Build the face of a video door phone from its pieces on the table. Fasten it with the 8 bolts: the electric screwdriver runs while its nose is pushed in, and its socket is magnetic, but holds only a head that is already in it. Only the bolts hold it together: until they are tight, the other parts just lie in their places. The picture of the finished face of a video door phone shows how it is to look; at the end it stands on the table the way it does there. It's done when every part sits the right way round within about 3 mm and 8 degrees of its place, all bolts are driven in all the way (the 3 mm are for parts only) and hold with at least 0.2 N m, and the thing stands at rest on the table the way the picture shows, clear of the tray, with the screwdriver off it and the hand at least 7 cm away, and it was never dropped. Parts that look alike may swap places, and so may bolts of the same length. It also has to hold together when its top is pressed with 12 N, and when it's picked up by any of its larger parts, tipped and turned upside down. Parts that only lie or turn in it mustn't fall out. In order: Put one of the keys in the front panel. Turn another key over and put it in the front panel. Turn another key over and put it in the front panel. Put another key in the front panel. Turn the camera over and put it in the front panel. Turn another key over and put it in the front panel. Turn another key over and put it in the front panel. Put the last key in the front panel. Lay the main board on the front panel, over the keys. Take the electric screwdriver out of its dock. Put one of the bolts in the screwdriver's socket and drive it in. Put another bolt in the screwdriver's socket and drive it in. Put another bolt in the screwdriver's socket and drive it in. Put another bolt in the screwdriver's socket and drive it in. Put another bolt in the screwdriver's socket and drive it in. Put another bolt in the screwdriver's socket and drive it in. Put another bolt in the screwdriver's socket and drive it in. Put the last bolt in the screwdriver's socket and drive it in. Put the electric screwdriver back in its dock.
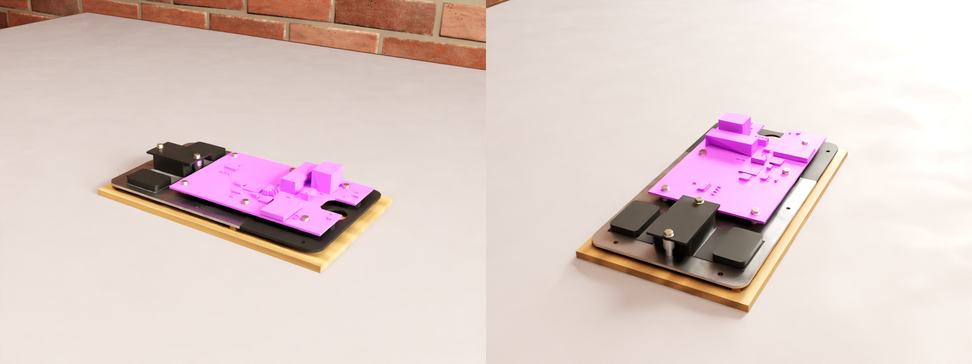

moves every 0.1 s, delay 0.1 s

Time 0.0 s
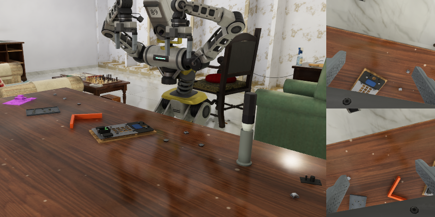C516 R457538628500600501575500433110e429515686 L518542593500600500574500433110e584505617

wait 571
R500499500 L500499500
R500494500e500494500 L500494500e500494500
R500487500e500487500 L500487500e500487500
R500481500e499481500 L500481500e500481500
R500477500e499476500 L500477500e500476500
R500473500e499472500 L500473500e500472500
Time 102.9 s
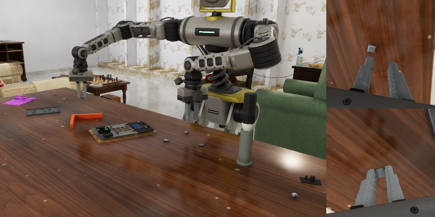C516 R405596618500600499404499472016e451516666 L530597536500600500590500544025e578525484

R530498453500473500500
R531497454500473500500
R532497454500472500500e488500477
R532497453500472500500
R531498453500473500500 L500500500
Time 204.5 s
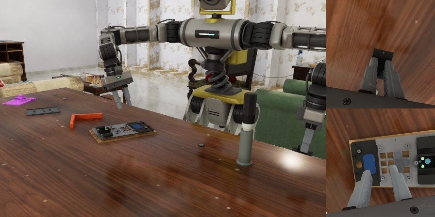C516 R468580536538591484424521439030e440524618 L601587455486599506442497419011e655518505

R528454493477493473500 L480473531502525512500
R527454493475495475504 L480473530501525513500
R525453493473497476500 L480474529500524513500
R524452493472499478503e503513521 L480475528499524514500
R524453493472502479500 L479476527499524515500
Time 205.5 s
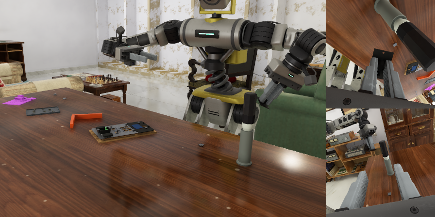C516 R492534530578506437437502422044e444539636 L578561484454584528412454492011e660520513

R502495499496501497500 L475480522494521518500
L475480521493520519500
R500500500500500500500 L475482520493519519500
L474483520492519519500
L473484520492518520500
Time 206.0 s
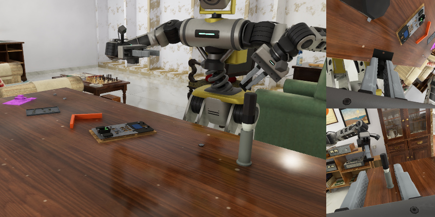C516 R493532530577500436436500423044e444540637 L565551496441570539436429529011e659519510

L472485518491517520500
L472486517491516520500
L472486516490516521500
L471486515489515522500
L470487515489514522500
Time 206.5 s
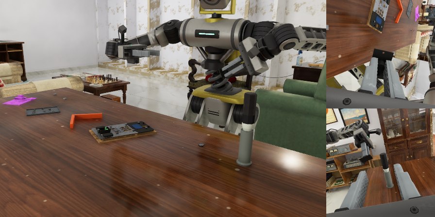C516 R493532530577500436436500423044e444540637 L550543505431554548478421557011e654516504

L470488515489513522500
L469489513489512523500
L469490512488511523500
L468490511488510523500e477491482
L469490510487509524500
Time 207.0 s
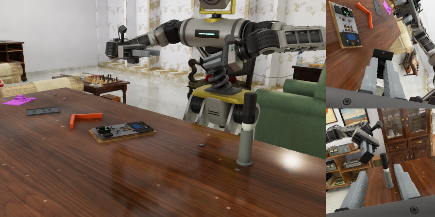C516 R493532530577500436436500423044e444540637 L533537513425534556524435572011e644512495

L469490509487508524500
L467492509487507524500
L466493509487507525500
L466494508488505525500
L468495508489504523500e469515487
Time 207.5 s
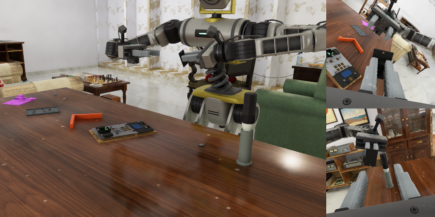C516 R493532530577500436436500423044e445540637 L517533517422516561554466577011e631513488

L470496509490503519500
L473497510492502515500
L479499510495502510500
L485499508497501506500
L491499506
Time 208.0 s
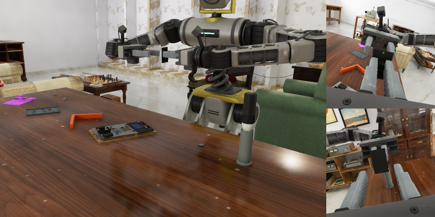C516 R493532530577500436436500423044e445540637 L502531523424501564564498576011e615522482

L495500504
hold
hold
L500500500
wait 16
R501500499
R503500497
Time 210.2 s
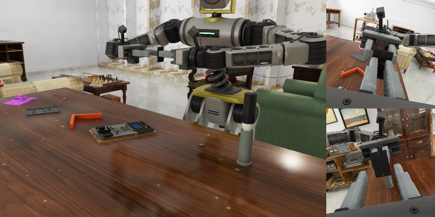C516 R493532530577500436436500423044e445540637 L500531524423500564564499577011e613522482

R506500495
R509500492501501500500
R511500491
R511500491
R509500493
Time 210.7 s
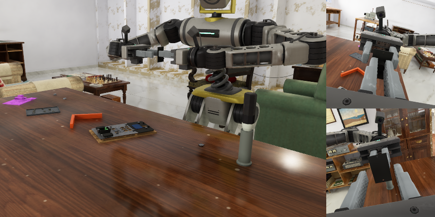C516 R497532526576501435435501424044e444540633 L500531524423500564564499577011e613522482

R507500496
R504500498
hold
hold
R500500500500500500480
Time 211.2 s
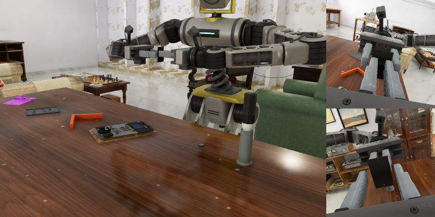C516 R500532525576501435435501424044e444541631 L500531524423500564564499577011e613522482

hold
hold
hold
hold
R500500500500500500504
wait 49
L499500500500500500515
L499500500500500500510
L500500500
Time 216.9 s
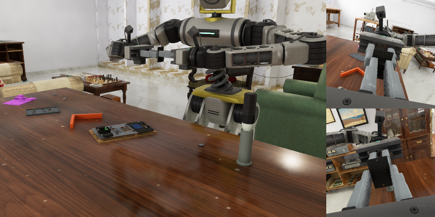C516 R500532524576501435435501424031e444541630 L500531524424500564564499576026e613522482

hold
hold
L502500498
L506501495
L512502491499500499500
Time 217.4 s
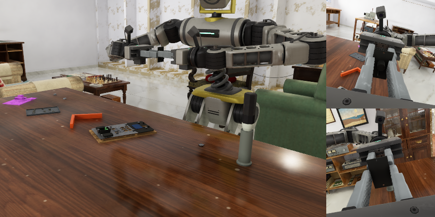C516 R500532524576501435435501424031e444541631 L501531523424500564564499576021e614522482

L518503488498502498500
L523507487497505494500
L527512487494508489500
L529518490491511483500
L530523493488513478500
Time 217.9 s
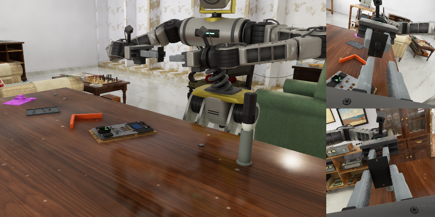C516 R500532524576501435435501424031e444541630 L513536517432517571572495569021e622516484

R498501501 L530526495484513474500e495472500
R496502503501500500500 L530528494481512472500
R491504505505500500500 L530528493479509472500
R487507505510499500500 L531529491477506472500
R485514503516499499500 L531529490474502474500e495472503
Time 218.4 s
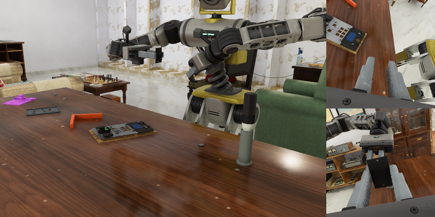C516 R496534526576505436435506424031e444539632 L529550513466567566577480560021e619502484

R483519502521500499500 L531527490472500477500
R483522501525501499500 L530525490471498480500
R483524500527502500500 L529526489470496482500
R483524499527503500500 L526522489472496486500e496488503
R482525499527504501500 L523517490475496490500e497495501
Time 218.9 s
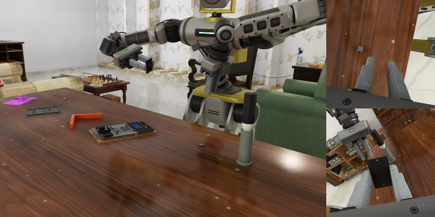C516 R488544527576528441435536433031e442531631 L544563508492596526569487572021e618492486

R482525499528506501500 L517512492481496493500e497500499
R481525500527508502500 L510508494487497496500
R481524500526509502500 L505505497493499498500
R481523501526510503500
R481523501525512504500
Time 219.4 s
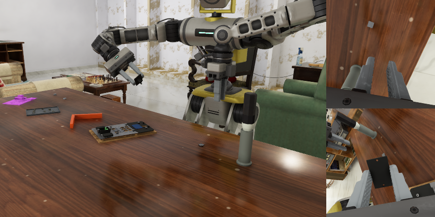C516 R477558527567559454427561471031e440522624 L550568505500600500565500576021e616491486

R481524501524513505500
R480523501523514505500
R481523500523516506500
R481523500522517507500e502486482
R480523500521517507500 Le501503499
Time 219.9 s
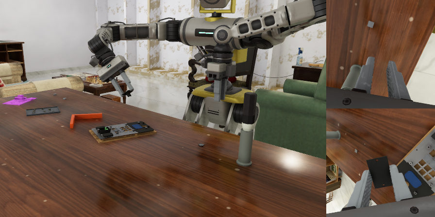C516 R468569527552579467420558514031e440517617 L550568505500600500565500576021e616491486

R479523500519518508500e503489482
R480523500518519509500 Le502504501
R480520499516520511500e505489481
R480522501516521511500
R479519500514521512500
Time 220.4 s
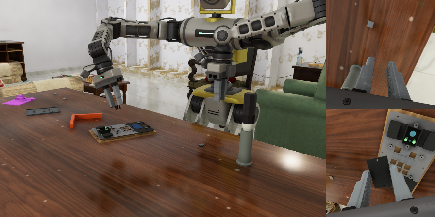C516 R456582527527595484427531561031e443511605 L550568505500600500565500576021e616492486

R480521500513521512500 L500500500
R481521500510520512500
R483520501509518511500
R487519501506513509500
R490518501504509506500
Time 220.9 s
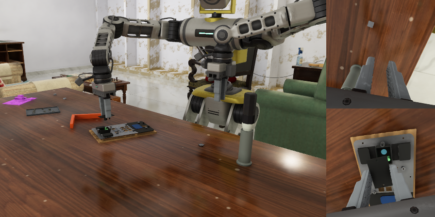C516 R448592527505600497447506585031e446511597 L550568505500600500565500576021e616492486

R494516501503506503500
R498512500
R500509500
R501506500
R501504500
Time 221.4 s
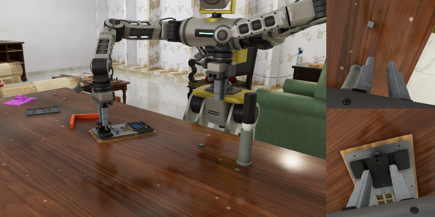C516 R446599528501600500453501588031e447514593 L550568505500600500565500576021e616492486

hold
R500500500
hold
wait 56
R500502499
R500504499
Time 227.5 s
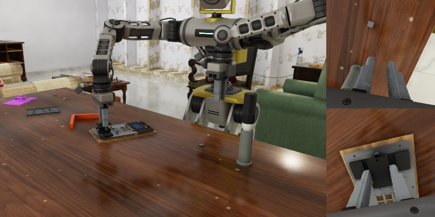C516 R446600527501600500453501588031e447515593 L550568505500600500565500576021e616492486

R500506500
R500508500
R500508500
R500506499
hold
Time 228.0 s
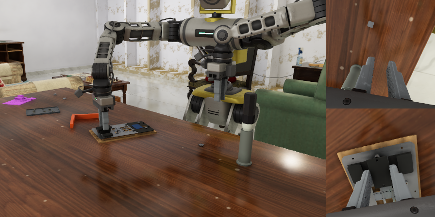C516 R446603527502600500453501588031e448516592 L550568505500600500565500576021e617492486

R500502500
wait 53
R500501501
hold
R500501502500500500500
R500502501
hold
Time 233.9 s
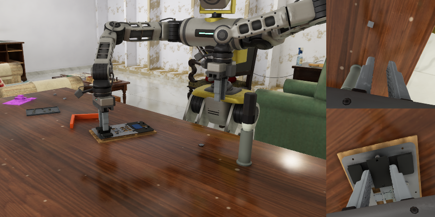C516 R446603527501600500453501588031e448517592 L550568505500600500565500576021e617492486

hold
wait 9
R500502500500500500514
R500502500500500500511
hold
hold
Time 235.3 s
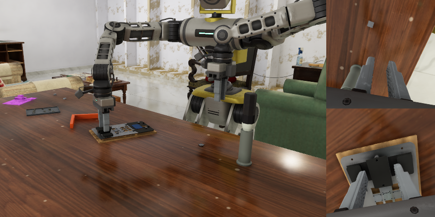C516 R446604527501600500453500588042e448517592 L550568505500600500565500576021e616492486

hold
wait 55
R500498500
R500495500
R499489501
R499483503
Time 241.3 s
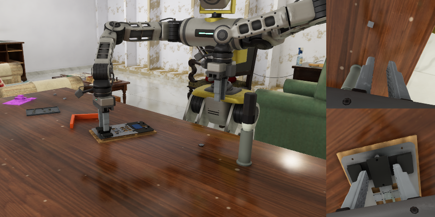C516 R446603527501600500453501588042e448516592 L550568505500600500565500576021e617492486

R498478508
R496475516
R493475526e490479528
R492476534
R492480538
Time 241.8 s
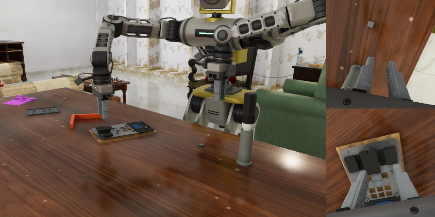C516 R444592534501600500453501588042e444508601 L550568505500600500565500576021e616492486

R492484536
R493488529
R495492519
R497496511
R499498505
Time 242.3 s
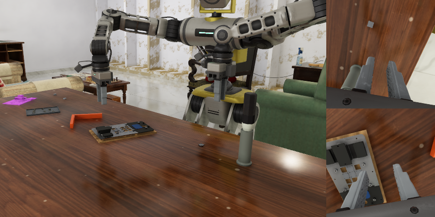C516 R440583551501600499453501588042e441503619 L550568505500600500565500576021e616492486

hold
hold
hold
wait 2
B499500502
R501501497 L502500499500499500500 B498500508
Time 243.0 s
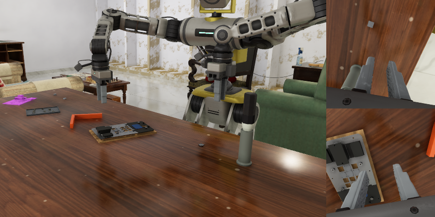C516 R440583551501600500453501588042e441503619 L550568505500600500564500577021e617492486

R503500492500498500500 L506500499500498500500 B495500517
R506500486500497500500 L511500499500497500500 B492500527
R509500483500496500500 L514500499500496500500 B489500537
R510500483500496500500 L515500499500496500500 B486499546
R510499483500496500500 L515500499500496500500 B484499554
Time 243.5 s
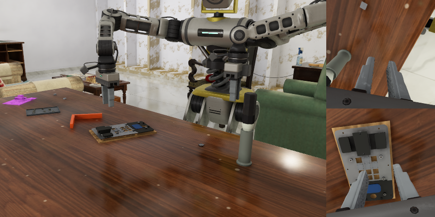C516 R453583535501600500439501579042e444503602 L569568507500600500551500586021e638494498

R510499484499496500500 L514500501500496500500 B482499561
R511500486499496500500 L513500501500496500500 B480499567
R510500488500497500500 L512500502500497500500 B478499572
R509500491500497501500 L510500503500497500500 B477498577
R509499493500497501500 L508500502 B476498580
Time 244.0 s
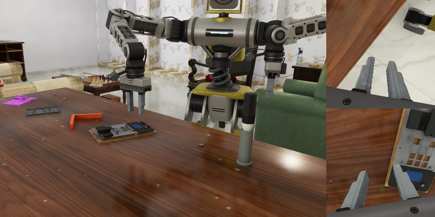C516 R485583512501600500417501556042e458504574 L605568523500600500521500598021e674497534

R507500494500498500500 L506500502500498499500 B476498582
R505500496 L504500502 B475498582
R503500498 L502500501 B476498582
B476498580
R498500501 L499500500 B477499578
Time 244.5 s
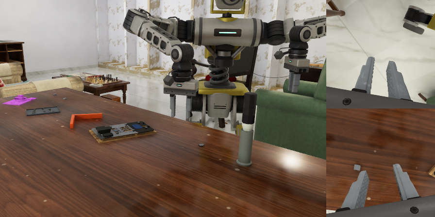C516 R525583503501600501404500527042e479504553 L634568550500600500489500599021e697498583

R495500502 L497500498 B478499574
R493500502499501500500 L496500497500501500500 B480499568
R490500502500502500500 L494500495500502500500 B482499561
R487500502500503500500 L493499493500503500500 B484499555
R485500502500503500500 L492499492500503500500 B486499547
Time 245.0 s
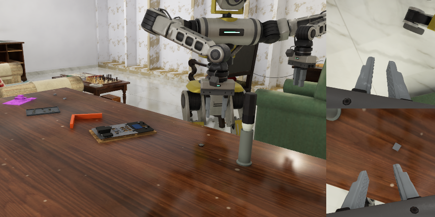C516 R551583505500600501400500506042e495504544 L648568575500600500468500595021e701497621

R484500502500503500500 L492500491500503500500 B488499538
R482500503500504499500e486496507 L491500490500504500500 B491500529
R481501503500504500500 L491500489500504500500e494493484 B494500520
R480501503500504500500 L492500488500504500500 B497500509
R480500502500504500500 L491500488500505500500 B494500502
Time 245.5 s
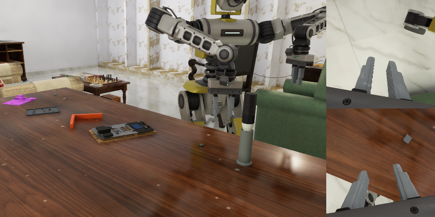C516 R553583509501600500400501503042e496502544 L648568581500600500465500594021e699493629

R482501503500504500500 L491501490500504500500 B482500499
R488499503500503500500 L494499494500502500500 B466500500
R494498504 B453500500
L499499501499501500500 B446500500
R499500500 B445500500
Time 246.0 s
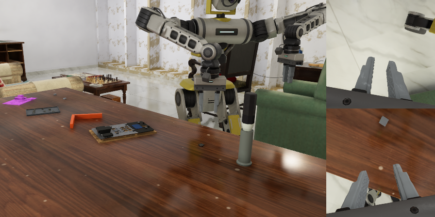C516 R543583524501600501400501507042e487502558 L641568592500600501469499595021e693492636

B452500501
L500500499 B464500500
B480500500
B494500499
R499501499 L499501498 B502500496
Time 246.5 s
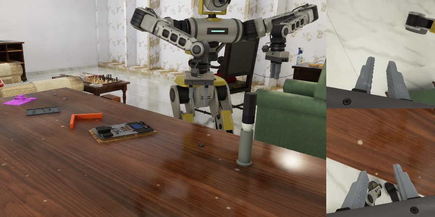C516 R536583543501600500400501507042e480502579 L635568611500600500470500595021e686492657

R496501500500501500500 L498501497501501500500 B502500490
R491500502500502500500 L496500495500502500500 B501500484
R488500503500503500500 L494499495500502500500 B500500478
R488500503500503500500 L494500494500503500500 B499500473
R489500503 L494500494500503500500 B499500468
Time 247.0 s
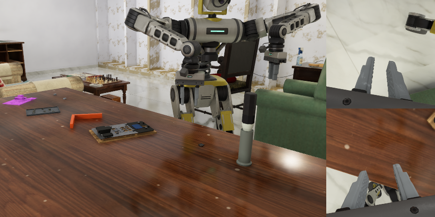C516 R524583545501600500401501517042e470503586 L629568603500600500479500598021e683492645

R489499504500502500500 L494500495500502500500 B499500463
R489500503500503500500 L494500494500502500500 B500500458
R490501503500503500500 L494500494500503500500 B500500453
R490500504500502500500 L493500495 B500500448
R490500505501502500500 L493500496500502500500 B500500444
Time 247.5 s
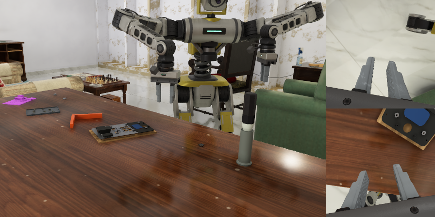C516 R499583556501600500407501537042e453503607 L613568591500600500499500600021e674491622

R491500505501502500500 L494500497500502500500 B500500440
R493500505500502500500 L494500497500502500500 B500500436
R493500505500502500500 L494500497500502500500 B500500432
R493500506500502500500 L494500498500502500500 B500500429
R494500505500502500500 L495500498500502500500 B500500426
